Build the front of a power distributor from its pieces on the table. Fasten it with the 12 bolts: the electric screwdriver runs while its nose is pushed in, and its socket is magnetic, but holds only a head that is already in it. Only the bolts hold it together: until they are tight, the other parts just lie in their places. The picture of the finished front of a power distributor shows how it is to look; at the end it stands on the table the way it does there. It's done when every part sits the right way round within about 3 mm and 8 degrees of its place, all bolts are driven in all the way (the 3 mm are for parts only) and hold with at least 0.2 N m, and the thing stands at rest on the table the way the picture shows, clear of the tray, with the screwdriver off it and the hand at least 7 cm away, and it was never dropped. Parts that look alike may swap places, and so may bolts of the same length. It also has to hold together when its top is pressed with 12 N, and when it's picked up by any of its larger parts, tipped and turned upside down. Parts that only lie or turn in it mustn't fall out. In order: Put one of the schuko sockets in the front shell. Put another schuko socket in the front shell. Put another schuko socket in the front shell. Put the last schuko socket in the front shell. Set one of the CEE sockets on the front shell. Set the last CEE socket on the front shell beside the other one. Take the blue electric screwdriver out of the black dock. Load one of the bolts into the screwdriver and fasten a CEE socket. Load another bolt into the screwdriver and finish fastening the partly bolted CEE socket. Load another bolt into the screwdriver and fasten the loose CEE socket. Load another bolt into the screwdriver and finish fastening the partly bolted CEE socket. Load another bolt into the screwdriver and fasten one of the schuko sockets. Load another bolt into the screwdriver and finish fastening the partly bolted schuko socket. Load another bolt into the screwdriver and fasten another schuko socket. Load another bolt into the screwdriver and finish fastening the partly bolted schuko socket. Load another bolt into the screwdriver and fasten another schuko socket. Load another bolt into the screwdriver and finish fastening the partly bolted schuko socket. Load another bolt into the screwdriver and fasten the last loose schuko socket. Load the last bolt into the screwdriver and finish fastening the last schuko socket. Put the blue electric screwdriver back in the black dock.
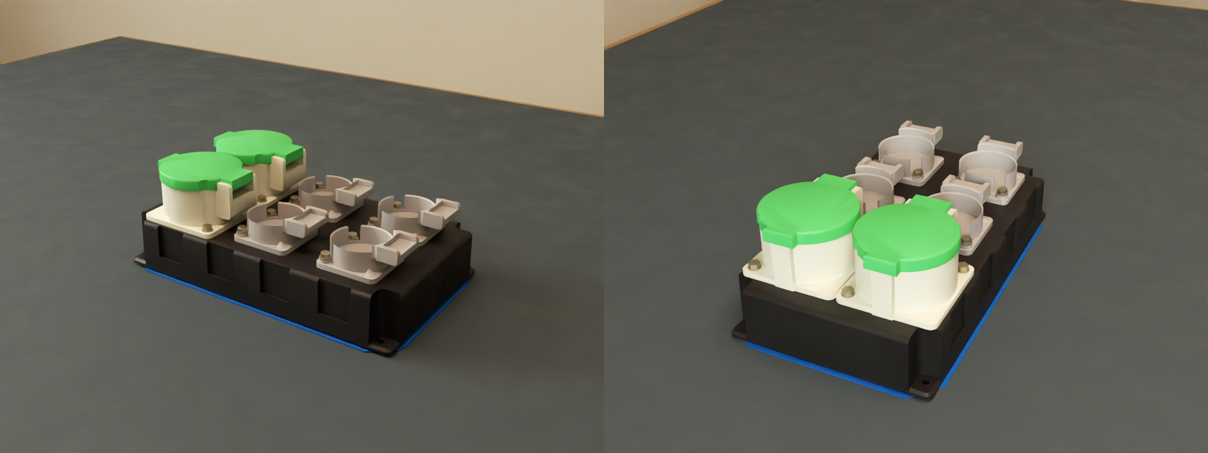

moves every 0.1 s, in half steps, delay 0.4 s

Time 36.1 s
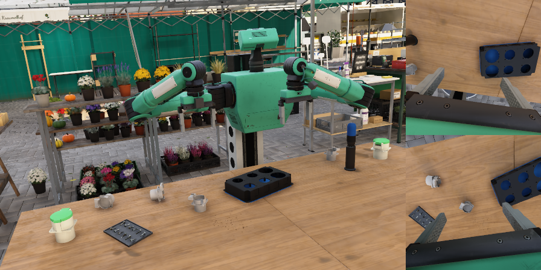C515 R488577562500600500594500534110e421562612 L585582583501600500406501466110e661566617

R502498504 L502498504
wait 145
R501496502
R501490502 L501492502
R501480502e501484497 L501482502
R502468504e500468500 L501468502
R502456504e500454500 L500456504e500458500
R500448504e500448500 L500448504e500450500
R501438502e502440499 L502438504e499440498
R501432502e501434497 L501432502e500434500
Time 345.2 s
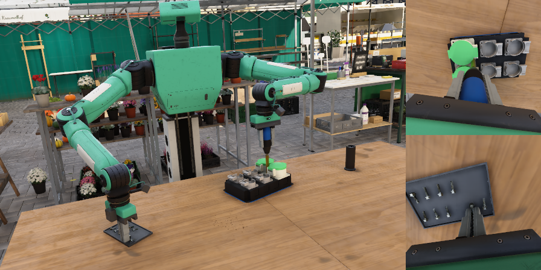C515 R426646488500600500572499430003e371561557 L555604578502600499406502466036e620550644

hold
L499508503
L499508503
L499510503
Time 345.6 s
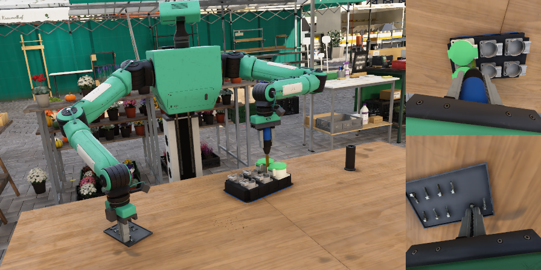C515 R426646488500600500572499430002e371561557 L555605578502600499406502466036e620551644

hold
hold
hold
hold
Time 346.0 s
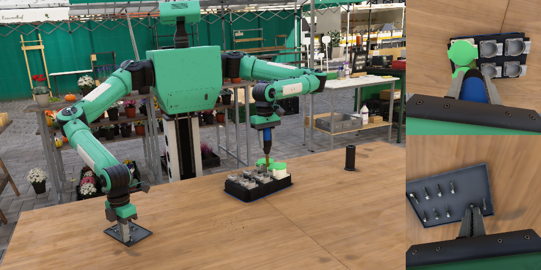C515 R426646488500600500572499430003e371561557 L555605578503600499406502466036e620551643

hold
hold
hold
hold
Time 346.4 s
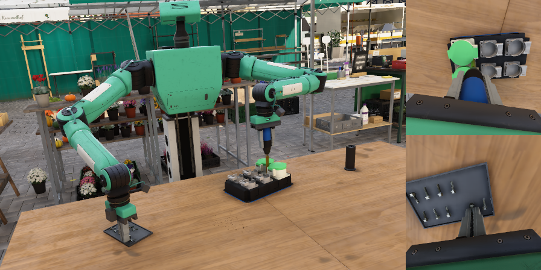C515 R426646488500600500572499430002e371561557 L555605578503600499406502466036e620551643

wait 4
L501510502
hold
hold
L499510503
hold
hold
hold
L501508502
hold
hold
L499508503
hold
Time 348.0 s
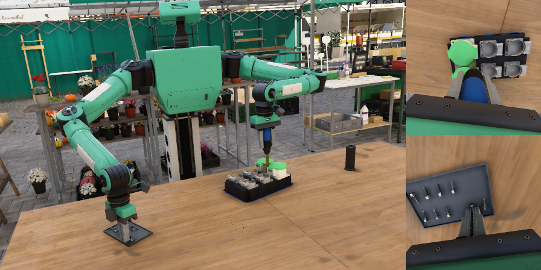C515 R426646488500600500572499430002e371561557 L555605578503600500406502466036e620551643

Le445676524
hold
hold
hold
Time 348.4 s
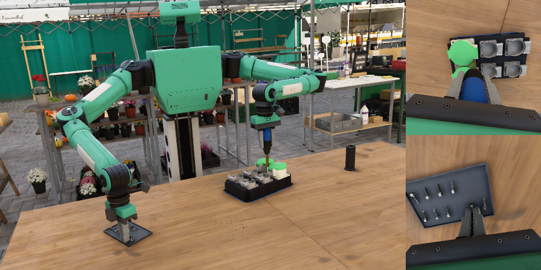C515 R426646488500600500572500430003e371561557 L555605578503600500406502466036e620551643

hold
hold
hold
hold
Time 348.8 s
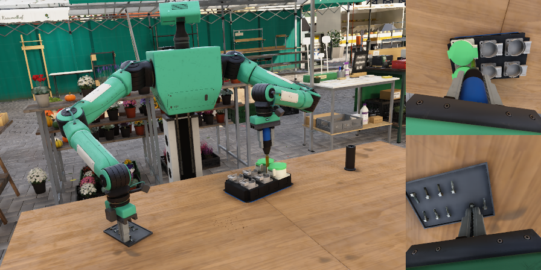C515 R426646488500600500572500430003e371561557 L555605578503600500406502466036e613572645

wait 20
R501496502 L499504503
R500482500 L499490503e509480495
R505466504501500497500 L499474503e515460490
R519456517502504492500 L497460504e517448486
R535458535505506484500 L494446501e514442481
R555464554509512470500 L486440499e510434472
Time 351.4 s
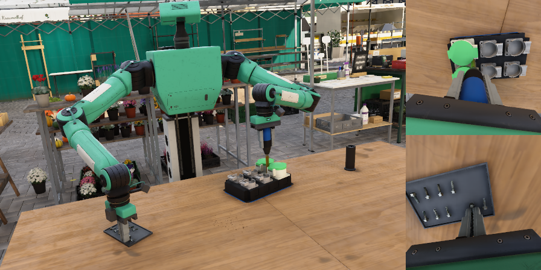C515 R426646488500600500572500430003e371561557 L555605578503600499406502466036e613572646

R573472569513516458500 L472440490e502428458
R580476575517518452500 L448448476e485436435
R583478575522520449500 L424458462e468444417
R582478574525520445500 L412468457501500502500
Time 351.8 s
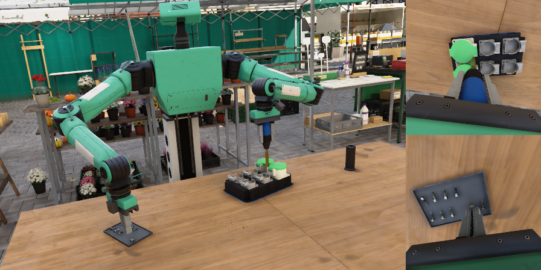C515 R429639491506600501570497429003e367558558 L554598578502600500406502466036e616563643

R583474575528520443500e478532530 L410472456e443472413
R584472577530518442500 L409476459e441462418
R584468577530518442500 L411474458498500501500
R581470576533516443500 L412476457e432478430
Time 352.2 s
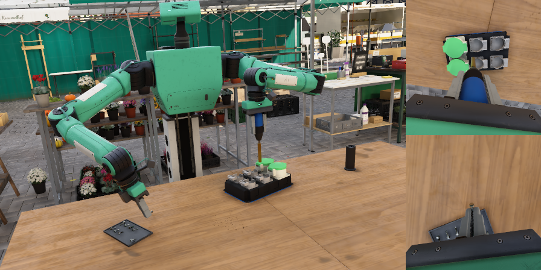C515 R445634505537592510557485419003e360561564 L544588573502600500406502466036e613549631

R580468575534514447500 L414478456
R580470575532510450500 L414478456
R576470575529508454500 L413480459499500503500
R571468570526506460500 L412476457
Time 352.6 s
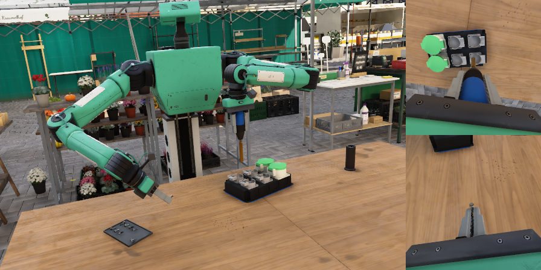C515 R462628520571567519540484410003e355568571 L525583564502600500406502466036e601542614

R561468560521504468500 L413474459e418480451
R540466540513502479500 L419476460
R521468521 L429484466
L452496479
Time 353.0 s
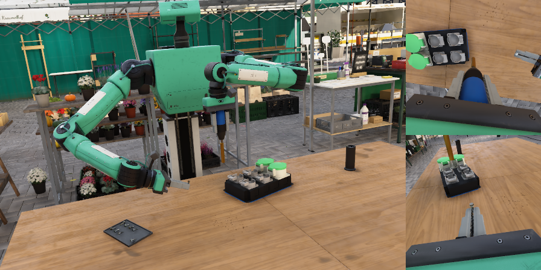C515 R478622535591533525528494404003e357581578 L507579554501600501406501466036e585540601

R502492504500500500500 L476506490
R502498504 L495510498
L501508502
L502504504
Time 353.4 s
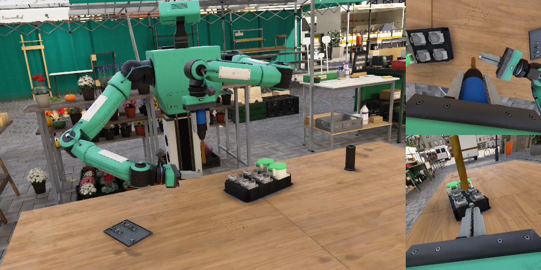C515 R487616544596515525526500403003e359587582 L490575545501600501406501466036e568536592

R499498503
hold
hold
hold
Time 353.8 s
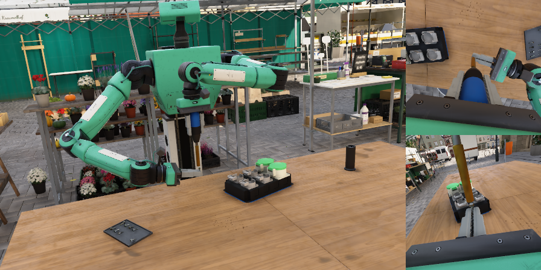C515 R487615544596515525526500403003e359587582 L486577544500600500406500466036e565537591

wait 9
L502498504
L504502503
L505506504
L505508504
L502508504
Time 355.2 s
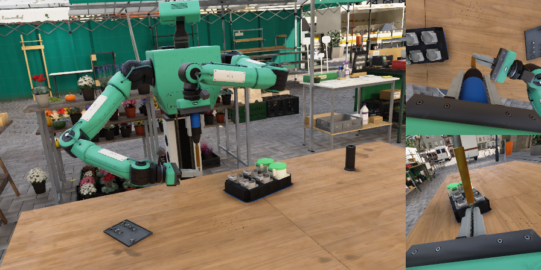C515 R487615544596515525526500403003e359587582 L486578544500600500406500466036e565538591

L502506504
L500508504
hold
hold
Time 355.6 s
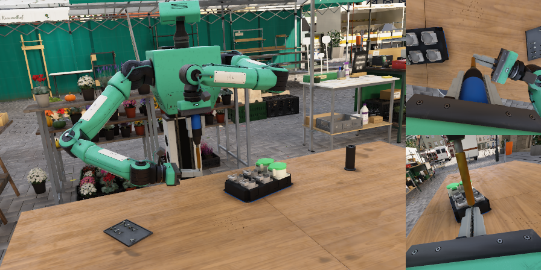C515 R487615544596515525526500403003e359587582 L487580544500600500406500466036e566539591

hold
L499504503
hold
L499504503
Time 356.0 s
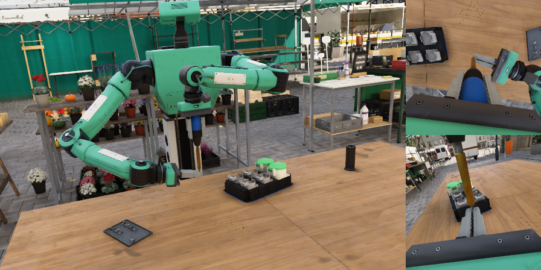C515 R487616544595516525526500403003e359587582 L487581544500600500406500466036e566539591

hold
L500504504
L502504504
L502502504
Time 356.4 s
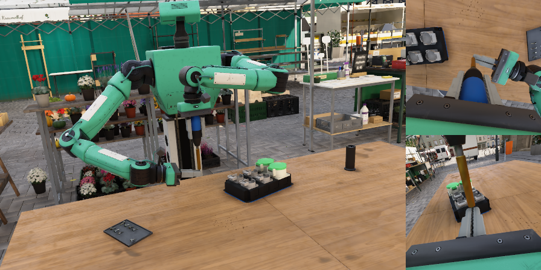C515 R487615544595516525526500403002e359587582 L487581544501600500406501466036e565539591

L501500502
hold
L499500503
hold
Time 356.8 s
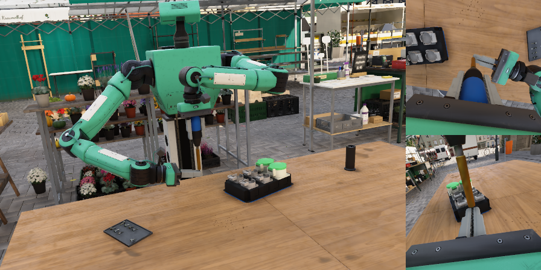C515 R487616544595516525525500403002e359587582 L487581544501600500406501466036e565539591

L502500504
hold
hold
hold
hold
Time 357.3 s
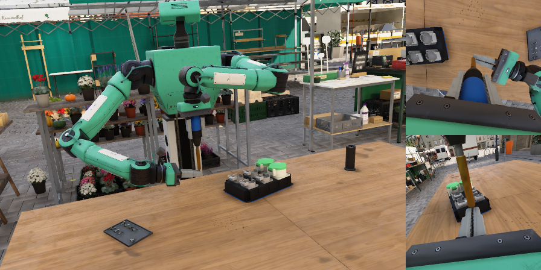C515 R487615544595516525526500403002e359587582 L487581544501600500406501466036e565539591

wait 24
R501496502499500498514
R501496502499500498510
hold
hold
R495498503 L499490503
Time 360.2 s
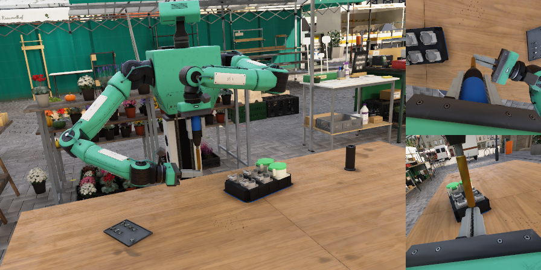C515 R487615544595516525526500403002e359587582 L487581544501600500406501466036e565539591

R481496499 L500476504
R466496492507502508500 L506460506
R454502482522506522500 L519446510
R448510476535510535500 L537438514e533454509
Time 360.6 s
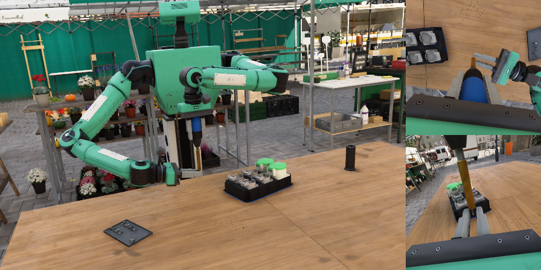C515 R487615544596515525526499403012e359587582 L487581544500600500406500466036e565540591

R447516474545516544500 L559434520e555434520
R449518473547520547497e477428467 L575436527
R449516473546524550506 L585444530e575442541
R451520477546526550500e487446473 L589462533501500502500e579450548
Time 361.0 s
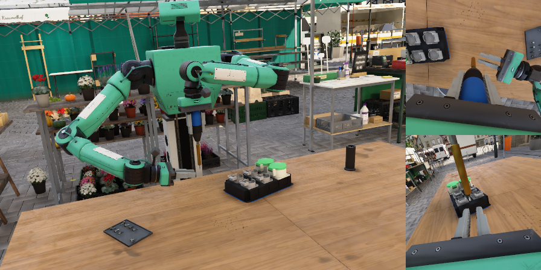C515 R480615542595520525523508403012e355583582 L488575544501600500406501466036e567537591

R454512475545530548500 L595464532
R455522481542534547500 L597484535
R457512476538538548500 L599484534
R456514479538542548500 L600494536
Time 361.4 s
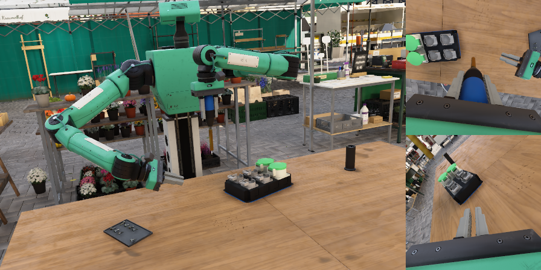C515 R470620536588542523502544410008e350568576 L502564549500600500406500466036e580526597

R456512479535544547500 L600496536e569504567
R456512479531546544500 L600496536501500502500
R456512479529550544500e510466481 L597498535
R455512477526552543500 L596506534
